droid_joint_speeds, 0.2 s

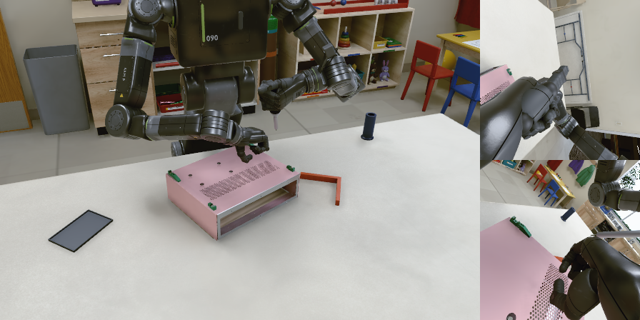R joints 23 21 -43 102 79 -81 -70, 295 18 133, -5 28 -96, -44 86 27, 3, tips 17 34 106, 18 60 107, 7 43 74, -10 41 66, -22 39 60. L joints 30 31 -31 112 104 -63 70, 344 -14 388, -58 -81 13, -65 55 52, 0, tips 65 -96 80, 22 -36 72, 5 -30 62, -11 -30 64, -29 -45 76. Torso joints 393. Base. Camera 1318 -379 792, -81 28 -52, 32 95 0

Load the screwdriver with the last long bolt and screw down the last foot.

[0.00, 0.00, 0.00, 0.00, 0.00, 0.00, 0.00, 0.97, 0.000, 0.000, 0.000, 0.000, 0.000, 0.000, 0.000, 0.000, 0.000, 0.000, 0.000, 0.000, 0.000, 0.000, 0.000, -0.29, -0.01, 0.03, 0.33, 0.30, -0.18, -0.56, 1.00, 0.000, 0.000, 0.000, 0.000, 0.000, 0.000, 0.000, 0.000, 0.000, 0.000, 0.000, 0.000, 0.000, 0.000, 0.000, 0.000, 0.000, 0.000, 0.00]
